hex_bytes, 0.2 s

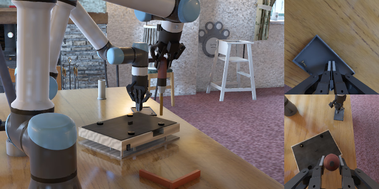R 80 225 1511, -15 88 44, 94 -1 34, 33. L -6 494 1931, -1 100 -1, -85 -1 53, 2. Camera 525, 0 22 98, 100 -2 0

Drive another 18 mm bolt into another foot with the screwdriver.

8DC8167ED800800800BBB80F7F472B816834790FFF
